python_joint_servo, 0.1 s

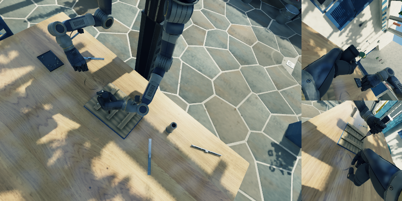R joints 16 11 -15 91 40 -96 -78, 402 -113 94, 0 0 -100, 11 99 0, 1, tips 18 35 106, 18 60 108, 6 43 74, -10 40 66, -21 39 60. L joints 43 10 -27 63 106 -79 -23, 473 115 193, -9 -99 5, -99 8 -13, 0, tips 36 -63 103, 20 -36 71, 6 -34 71, -9 -30 66, -21 -29 65. Torso joints 659. Base. Camera 665 458 907, -42 -15 -89, -63 76 17
right.servo_j([0.275, 0.188, -0.258, 1.593, 0.693, -1.675, -1.365])
right.gripper.move(0.001)
right.move_thumb(0.018, 0.035, 0.106)
right.move_index(0.018, 0.060, 0.108)
right.move_middle(0.006, 0.043, 0.074)
right.move_ring(-0.010, 0.040, 0.066)
right.move_little(-0.021, 0.039, 0.060)
left.servo_j([0.744, 0.183, -0.468, 1.108, 1.852, -1.378, -0.407])
left.gripper.move(0.000)
left.move_thumb(0.036, -0.063, 0.103)
left.move_index(0.020, -0.036, 0.071)
left.move_middle(0.006, -0.034, 0.071)
left.move_ring(-0.009, -0.030, 0.066)
left.move_little(-0.021, -0.029, 0.065)
torso.move(0.659)
base.move(0.000, 0.000, 0.000)

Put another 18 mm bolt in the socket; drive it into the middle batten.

right.servo_j([0.274, 0.190, -0.259, 1.592, 0.693, -1.675, -1.364])
right.gripper.move(0.002)
left.servo_j([0.740, 0.189, -0.467, 1.089, 1.861, -1.382, -0.421])
left.move_thumb(0.034, -0.066, 0.102)
left.move_index(0.022, -0.044, 0.056)
left.move_middle(0.006, -0.043, 0.058)
left.move_ring(-0.010, -0.042, 0.055)
left.move_little(-0.022, -0.041, 0.048)
